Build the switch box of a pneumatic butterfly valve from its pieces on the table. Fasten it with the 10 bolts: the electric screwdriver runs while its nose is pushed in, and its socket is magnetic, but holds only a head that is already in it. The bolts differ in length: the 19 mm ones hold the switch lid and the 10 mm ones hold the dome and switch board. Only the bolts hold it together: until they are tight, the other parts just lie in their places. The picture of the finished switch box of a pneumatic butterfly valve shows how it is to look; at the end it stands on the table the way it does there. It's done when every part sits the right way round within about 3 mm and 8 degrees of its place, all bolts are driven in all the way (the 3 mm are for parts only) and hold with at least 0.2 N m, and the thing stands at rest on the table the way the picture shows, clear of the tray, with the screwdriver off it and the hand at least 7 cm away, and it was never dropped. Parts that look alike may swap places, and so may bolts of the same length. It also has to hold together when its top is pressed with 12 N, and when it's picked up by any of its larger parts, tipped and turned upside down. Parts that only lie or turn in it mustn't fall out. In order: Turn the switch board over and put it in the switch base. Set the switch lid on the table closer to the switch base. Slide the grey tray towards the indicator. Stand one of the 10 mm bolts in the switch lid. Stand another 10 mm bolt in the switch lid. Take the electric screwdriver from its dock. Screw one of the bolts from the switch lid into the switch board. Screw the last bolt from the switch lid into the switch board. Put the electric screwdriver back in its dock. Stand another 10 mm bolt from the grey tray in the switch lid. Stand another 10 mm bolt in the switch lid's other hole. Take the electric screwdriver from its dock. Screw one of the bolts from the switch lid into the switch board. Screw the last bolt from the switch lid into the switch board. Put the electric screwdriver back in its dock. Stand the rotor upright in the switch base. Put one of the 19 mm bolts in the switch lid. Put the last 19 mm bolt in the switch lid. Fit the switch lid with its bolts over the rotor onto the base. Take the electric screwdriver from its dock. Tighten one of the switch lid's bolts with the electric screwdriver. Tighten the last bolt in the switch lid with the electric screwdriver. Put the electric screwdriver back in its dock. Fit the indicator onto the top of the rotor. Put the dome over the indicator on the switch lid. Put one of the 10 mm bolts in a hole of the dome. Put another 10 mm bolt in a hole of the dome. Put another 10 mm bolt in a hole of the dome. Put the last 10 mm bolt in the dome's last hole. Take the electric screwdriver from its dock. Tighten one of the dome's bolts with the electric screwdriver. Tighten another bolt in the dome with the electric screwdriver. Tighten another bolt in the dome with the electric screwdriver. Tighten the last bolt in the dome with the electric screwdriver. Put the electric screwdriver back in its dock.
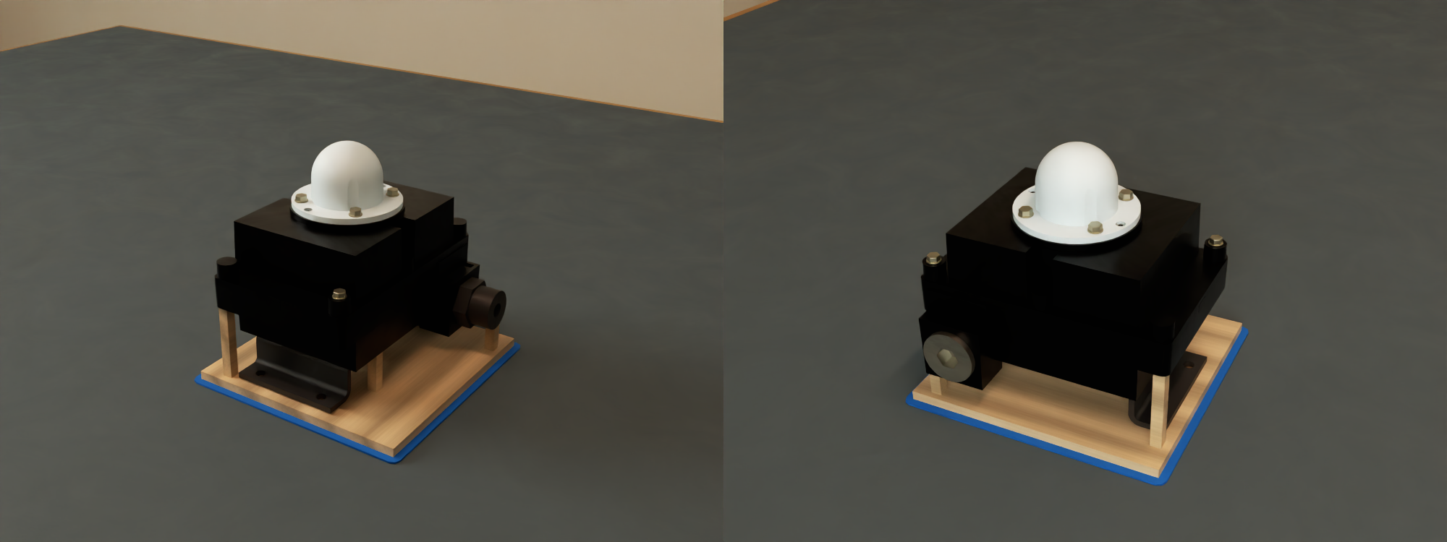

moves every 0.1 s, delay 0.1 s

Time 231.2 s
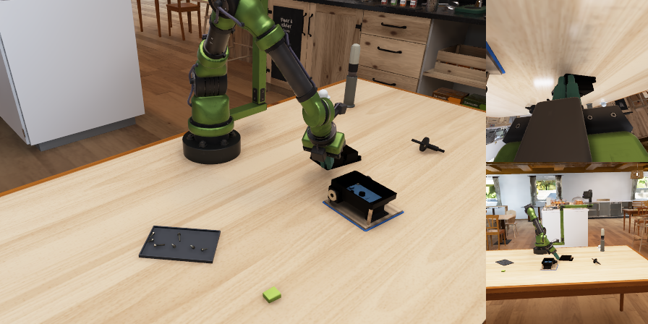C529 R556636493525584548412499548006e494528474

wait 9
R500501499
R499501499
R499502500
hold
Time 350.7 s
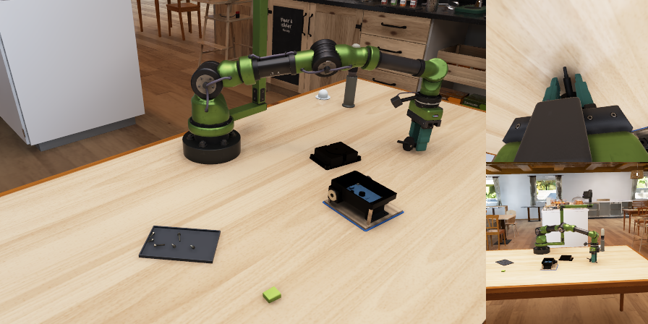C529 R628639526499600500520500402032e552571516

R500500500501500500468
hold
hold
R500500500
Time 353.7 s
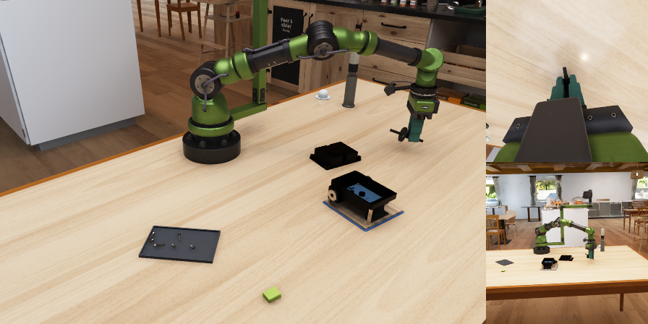C529 R622632523500600501483501401013e547557509

R490501496500519500500
R490501496500518500500
R490501495501518499500
R490501496501518499500
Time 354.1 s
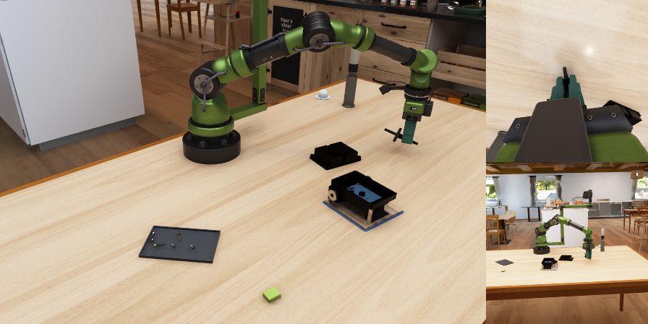C529 R618632521501600501457502410013e544552506

R490502495501518500500
R490502495501518500500
R490502495501518500500
R490502496500518500500
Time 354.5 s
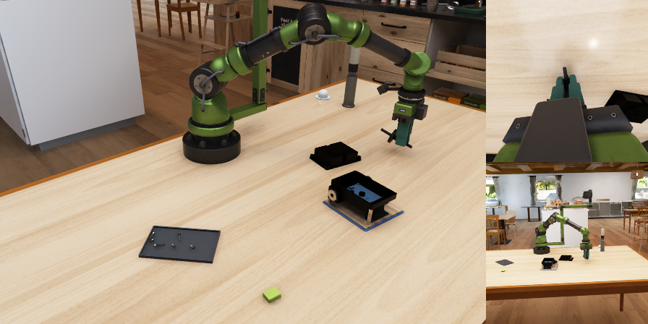C529 R613633519503600503434504425013e540547504

R489502496501518500500
R489503495501518500500
R490504495501517500500e494493495
R491505497501515500500
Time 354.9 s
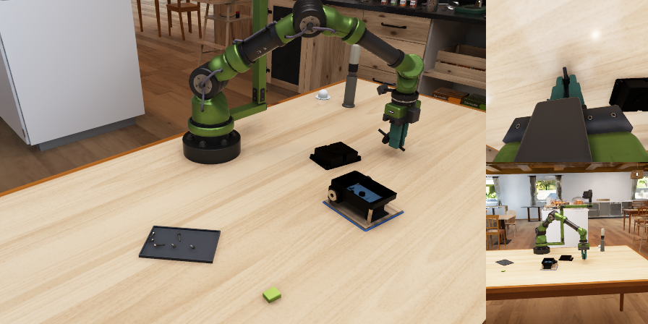C529 R609634517504600503416505446013e537543503

R493506497501512500500
R495507498500508500500
R498507500500504500500
R499505501500502500500
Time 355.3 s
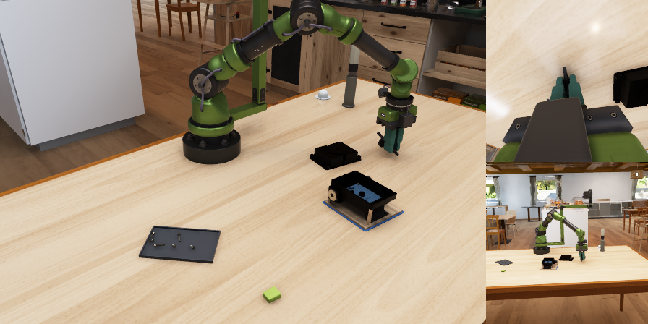C529 R606637515504600503408505462013e536541502

R500504500
R500502499
hold
hold
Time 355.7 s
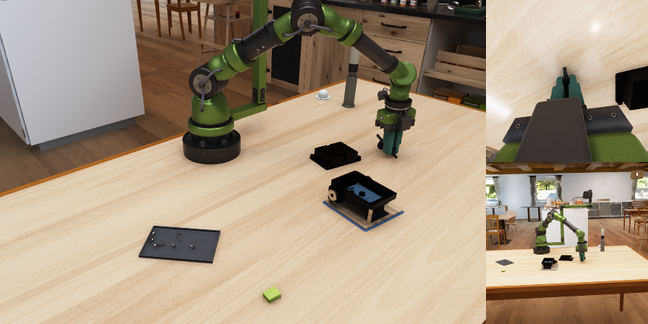C529 R605638516504600503407505463013e537542502

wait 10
R500501500
R500502500
R500502500
R500502500
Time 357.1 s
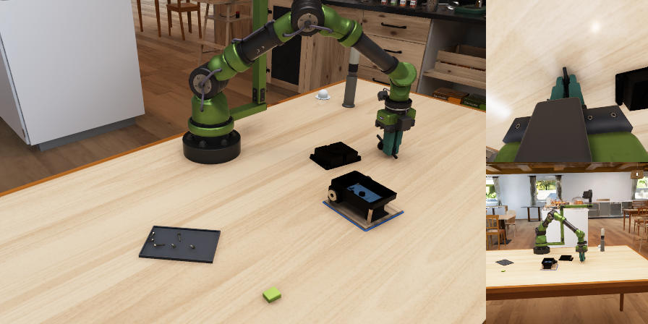C529 R605639515504600503407505463013e537542502

R500501500500500500515
R500501499500500500513
hold
R500500500
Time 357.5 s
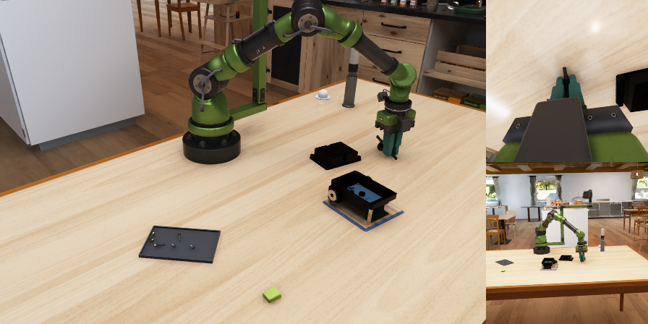C529 R605639515504600503407505463013e537542502

hold
hold
hold
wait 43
R500497500
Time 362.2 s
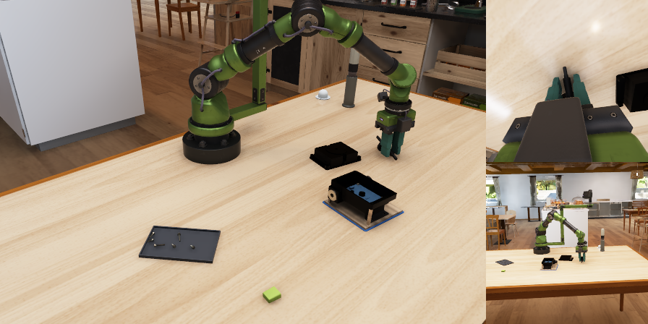C529 R605639515504600503407505463026e537542502

R500494500
R501490500501500500500
R501486500502500501500
R500485501504500502500
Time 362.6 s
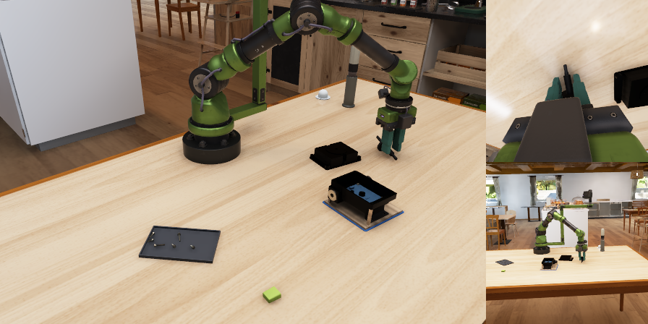C529 R606636515504600504407505463026e536541502

R500487501507499503506
R499492501511499505500
R499497501514499507500
R499499501517499508500
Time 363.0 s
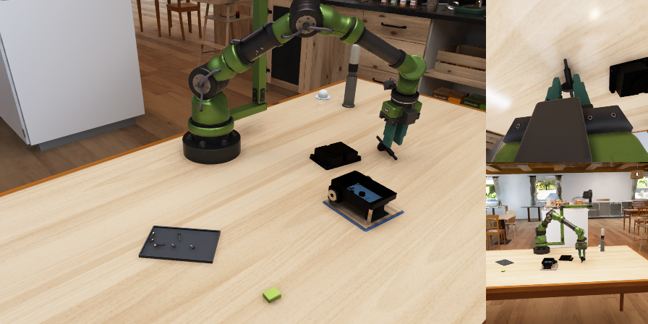C529 R605631516498599516407504463026e536542499

R499500501517499508500
R499500501517500508500
R500499501517500508500
R500499501517499508500
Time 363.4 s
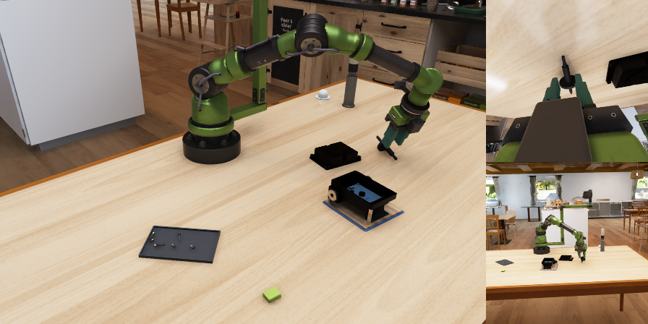C529 R605631516486590540407502463032e539552492

R499501501516499507500
R499502500513499506500
R500503500510500505500
R501503501507500503500
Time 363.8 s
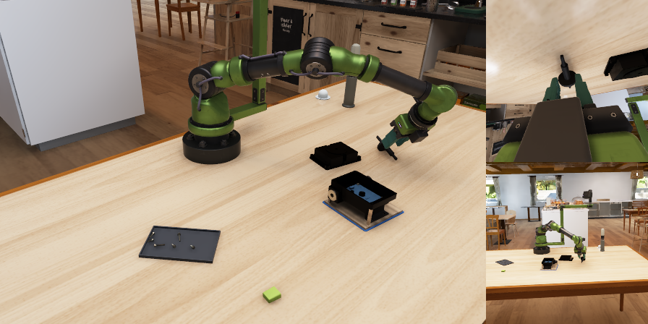C529 R605631516477578558407500462032e543564489

R500503500
R500502500
R500501500500500500500
R500501500
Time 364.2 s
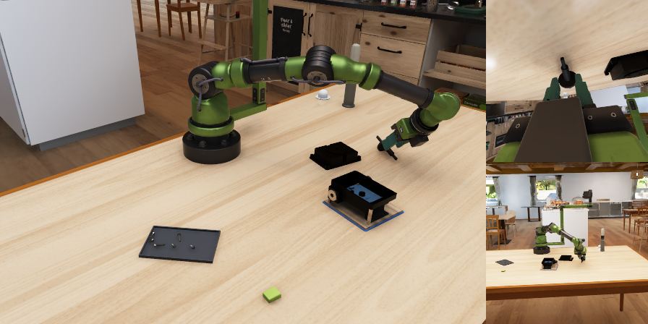C529 R605632516475575562407500462032e544568489

hold
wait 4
R500503500
R500507500
R499511500
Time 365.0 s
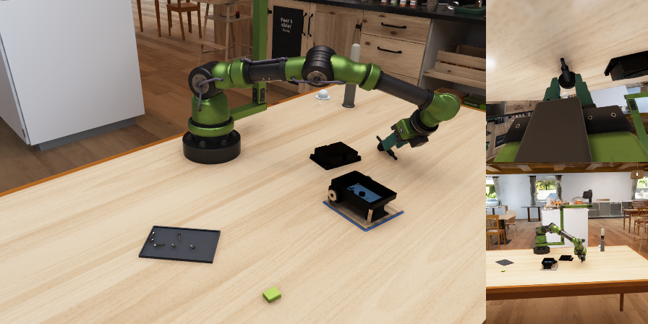C529 R605633516475575562407500462032e544569489

R499512500500500501500
R500509500
R500505500
R500503500
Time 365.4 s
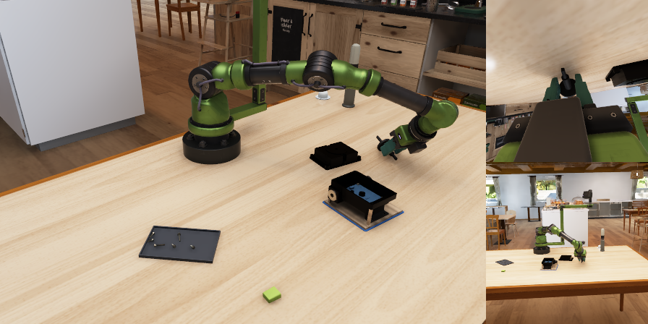C529 R605637516475574562407500462032e545572489

R500502500
hold
R500500500500500500468
hold
hold
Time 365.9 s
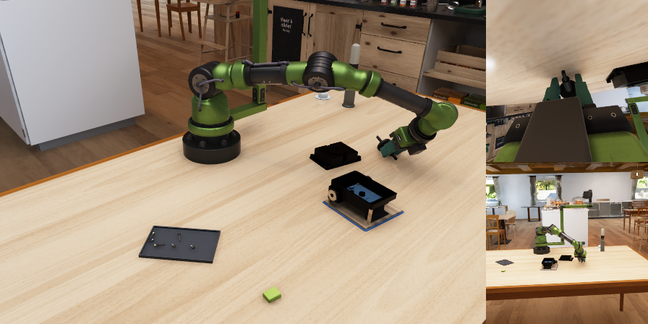C529 R605638516475574562407500462032e545572489

hold
hold
hold
hold
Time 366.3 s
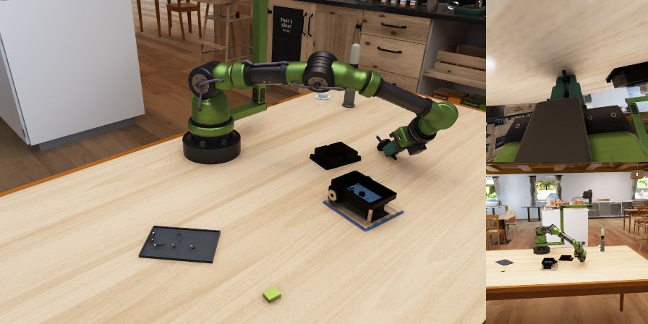C529 R605638516475574562407500462013e545572489

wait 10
R500498500
R500494500
R500488498499500499500
R499483496498500498500
R496479492495499497500e490476494
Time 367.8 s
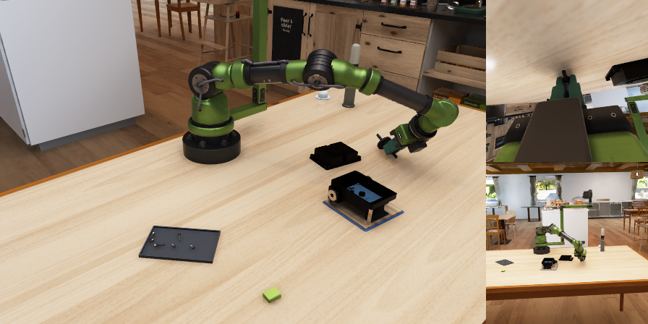C529 R605636516475575561407500462013e545570489

R494477488492499495500
R491478483488499493500
R489481480486499492500
R488484477484499491500
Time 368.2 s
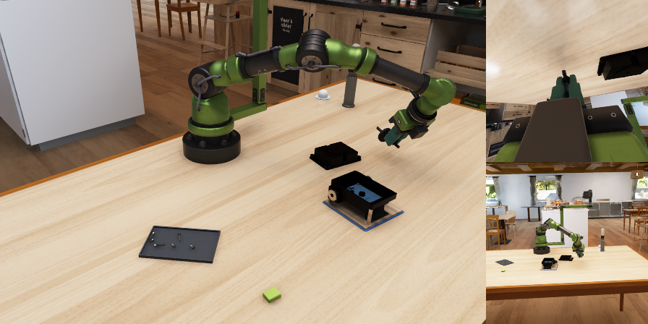C529 R602627511481583552408503461013e539557486

R487485477484499491500
R487486477484499491500
R488487476484499491500
R488488475484499491500
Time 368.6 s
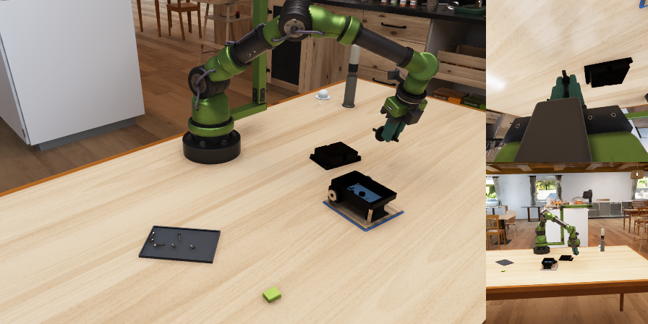C529 R597620501493595531409506459013e528539487

R487488476484499492500
R487489476483499492500
R488489476483499491500
R487490476484499491500e476480512
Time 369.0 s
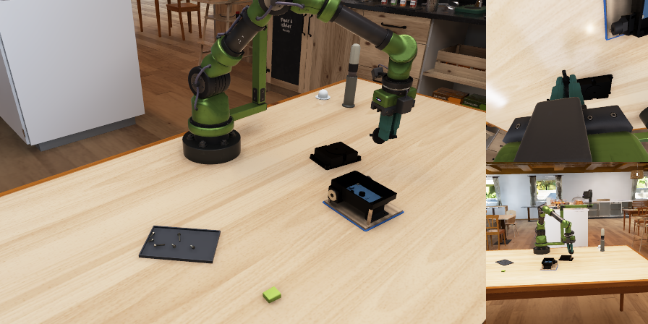C529 R592615491506600507411508456013e517527492

R487491476484499492500
R487492476483499492500
R487493475483499492500
R487493476483499492500
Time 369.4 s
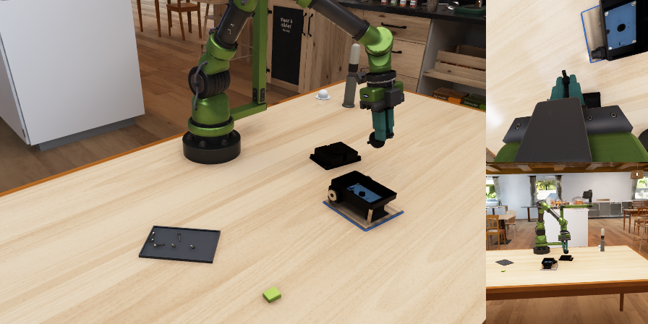C529 R586611480519597483413509452013e507519498

R488493476483499492500
R488494476483500492500
R487494476483500492500
R487495476483499492500
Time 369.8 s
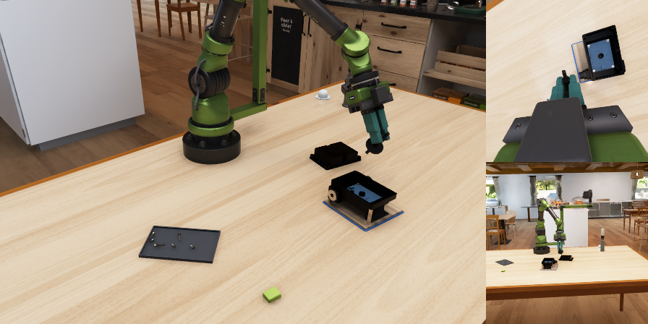C529 R581608470531586460414507449013e500515506

R487496476483499492500
R487497477484500493500
R488497478484500493500
R488498478483500492500
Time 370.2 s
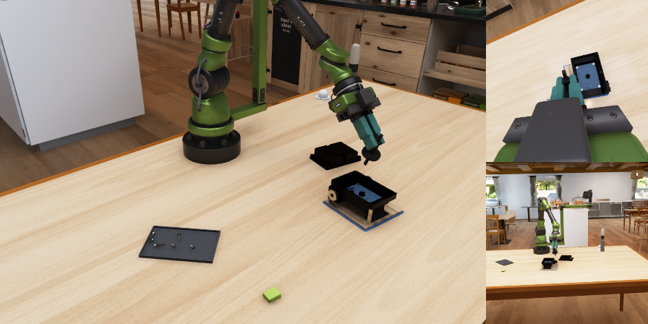C529 R575607460541570442416504446013e498513510

R488500479483500492500
R490503483485500493500
R492507486488499494500
R495511490492499496500
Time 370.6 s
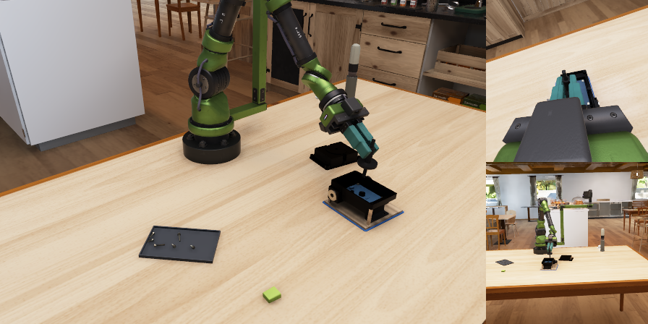C529 R570607451547550427416501446013e501514508

R498513494496500498500
R499511498498500499500
R500509499
R500506500
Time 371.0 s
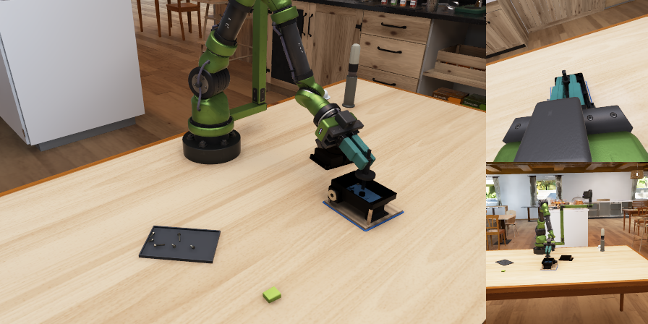C529 R569612448550542424416500445013e508518504

R500503500
hold
hold
hold
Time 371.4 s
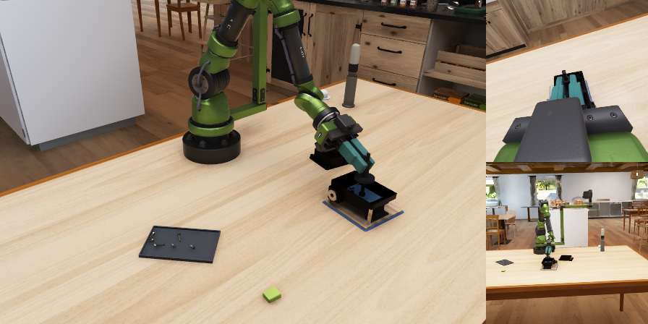C529 R569613448550542424416500445013e509519503

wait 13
R500500500500501500500
R500501500
R500502500500501500500
R500502500
R500502500
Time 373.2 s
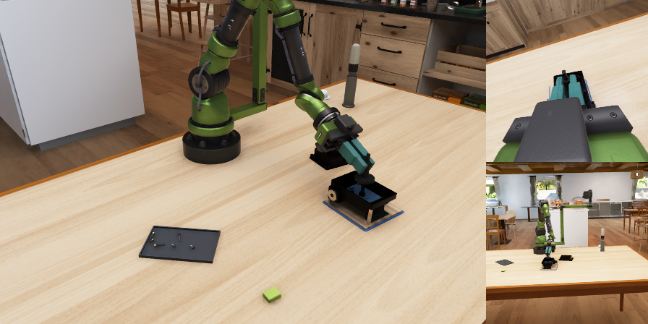C529 R569614448549542423416500446013e510519503

R500503500
R500503500
hold
R500501500
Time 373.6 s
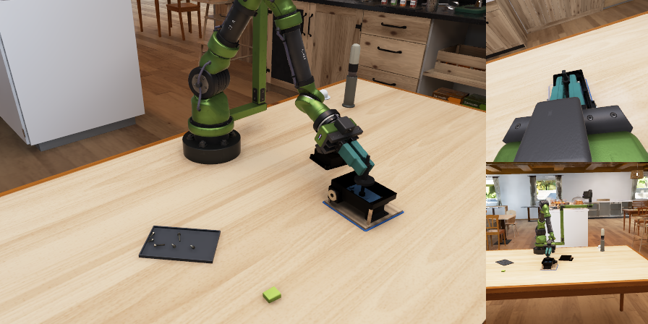C529 R569615448549542423416500446013e511520502

hold
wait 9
R500502500499501499500
R500504500
R500507500
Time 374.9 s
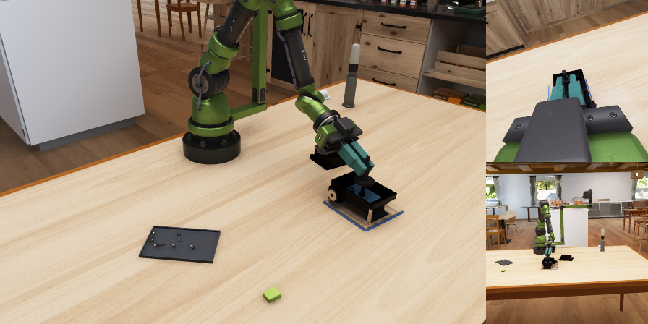C529 R569616448548541423415500447013e512520502

R500508500
R500509500
R500510500
R500509500
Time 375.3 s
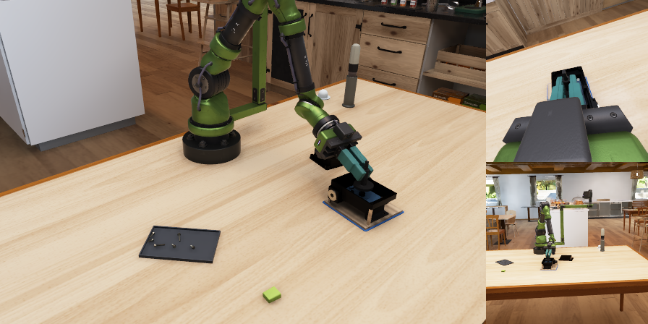C529 R569619448548541423415500447013e515523500

R500507500
R500505500
R500504500
R500503500
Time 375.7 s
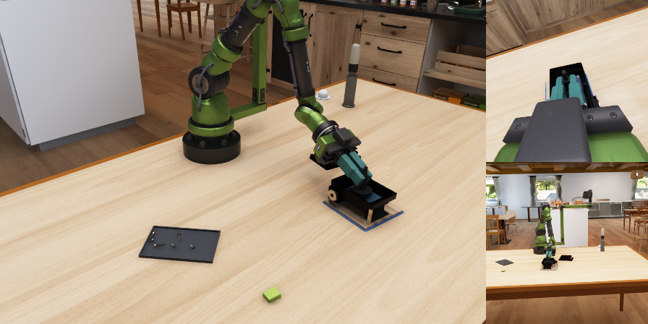C529 R569622448548541423415500447013e517525499

hold
R500501500
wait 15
R500502500500500500515
R500502500500500500513
hold
hold
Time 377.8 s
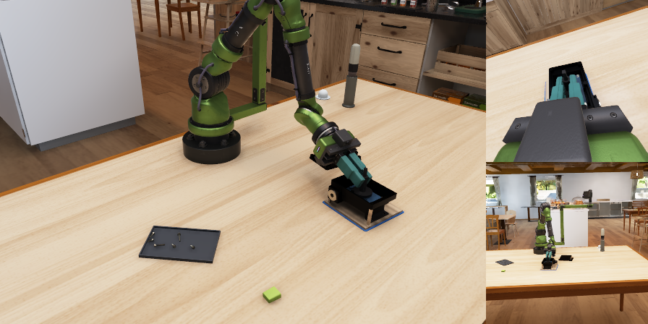C529 R569623448548540422415500447013e518525499

hold
hold
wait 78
R500499500
R500495500
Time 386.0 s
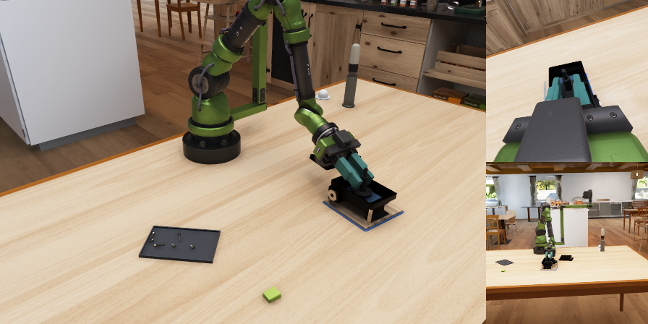C529 R569623448548541423415500447026e518526498

R500491500
R500484500
R500478500
R500474500501500500500
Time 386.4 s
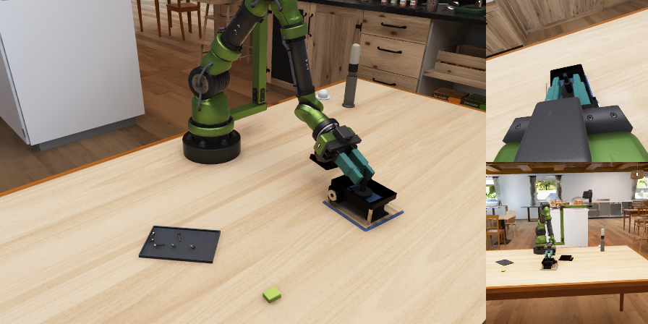C529 R569619448548541423415500447026e515523500

R499474499503500500500
R497479496506500501500
R495486493510501502500
R492494490514502502500
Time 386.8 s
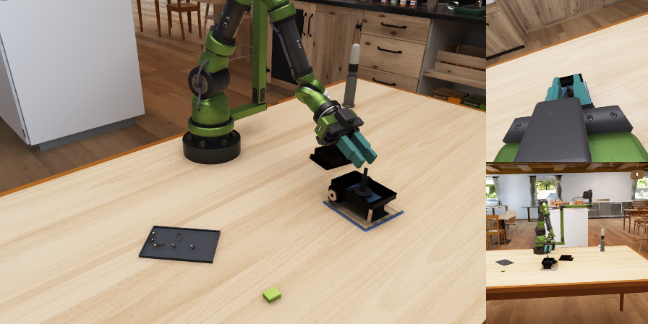C529 R568609447548545424415502447026e504516505

R490499488517503502500
R488502487518504503500
R489503489518504503493
R492502492514503502500
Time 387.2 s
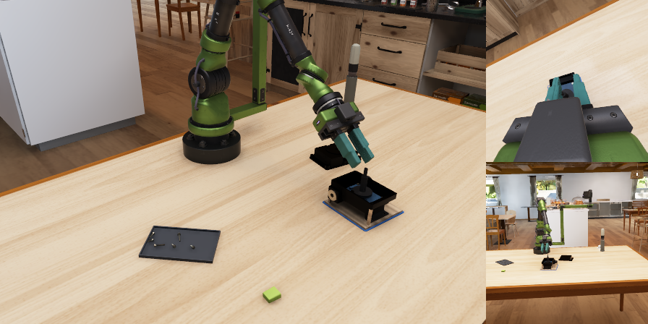C529 R564608442543563435413510453026e496513506

R494501494510502501500
R494502495508502501500
R494501495507503502500
R493502494508503502500
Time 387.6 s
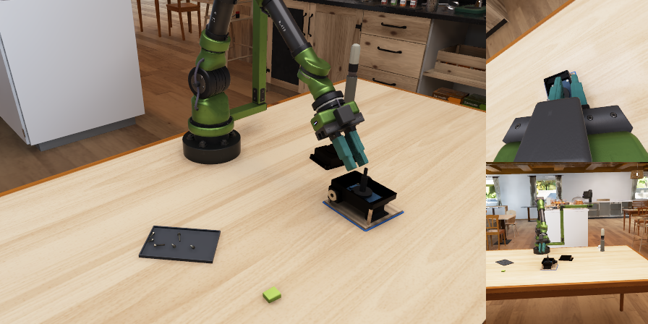C529 R561608439539574445411516458019e494513507

R492503493511504503500
R491503492512504503500
R489503492514505503500
R485504489515506504500
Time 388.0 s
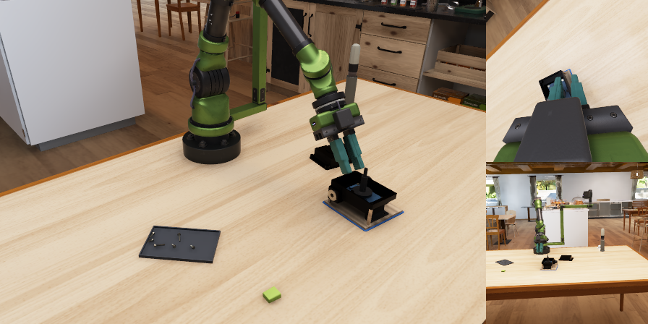C529 R558609436533583454408518466019e491513500

R482504487516507505500
R480504487517508505500
R479504486516510505500
R477504484515511506500
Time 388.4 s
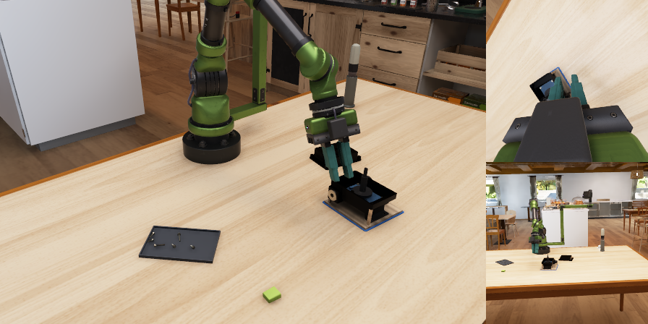C529 R550610430523593472404518481019e488516491

R474504483513512506500
R471505482512513506500
R469505482511514506500
R466506481509515506500
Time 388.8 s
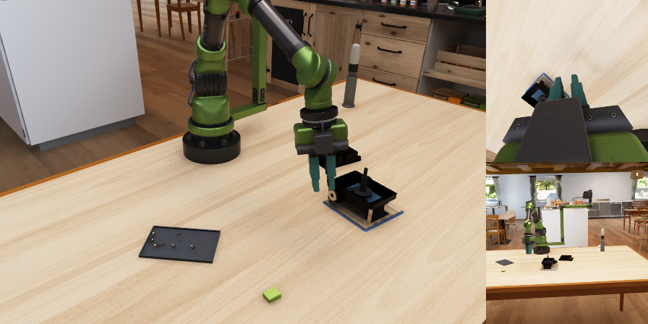C529 R539612423511599489401511501019e488520482

R463506481507517505500
R461506481505518504500
R459507482503518502500
R457508484501519500500
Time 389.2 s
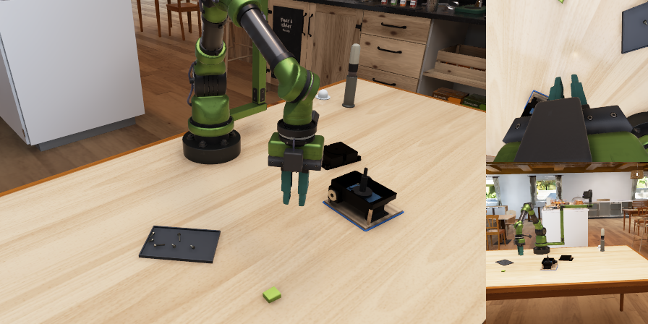C529 R524615415502600499404503527019e487524476

R457509487500519498500
R457509489500518496500
R458509491499518494500
R460510493500518493500
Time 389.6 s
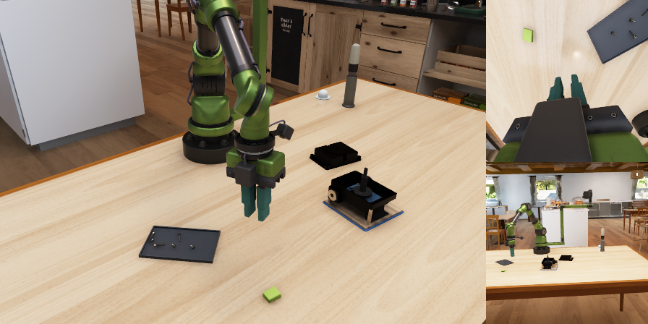C529 R505618409505600499415505552019e481525474

R462510495501517491500
R463511497502516490500
R464510500503515489500
R466509501505514488500e483507494
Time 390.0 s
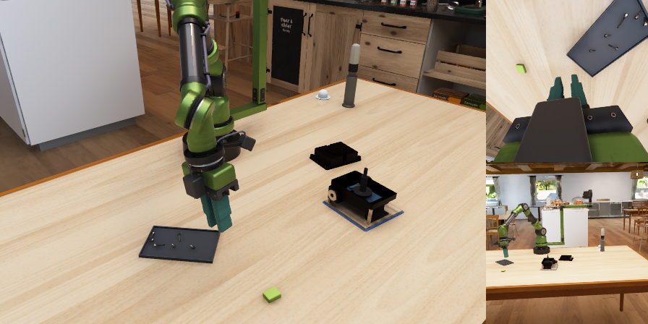C529 R489623406517598498432513572019e471526473

R468509502507513488500e489509491
R470508503508512489500e490512489
R470509506510511489500e489514487
R472510507511511489500e489518484
